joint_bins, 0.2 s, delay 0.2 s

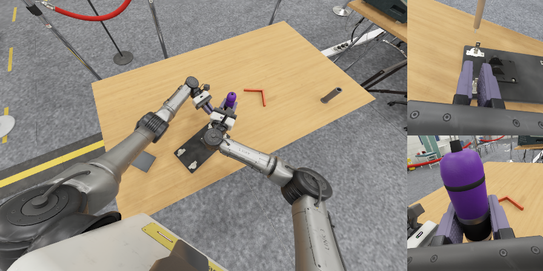R joints 61 6 -94 95 -32 -87 -87, 561 94 1034, 100 7 4, 7 -100 1, 36. L joints 46 15 -19 37 91 -107 74, 583 189 882, -32 -88 -34, -94 34 1, 11. Torso joints 391. Base. Head 29 68. Camera 210 27 1516, 33 18 -92, 48 -88 0

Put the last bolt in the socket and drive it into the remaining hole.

123 134 123 125 119 138 138 1 128 128 128 128 128 128 128 30 128 128 128 128 128 128
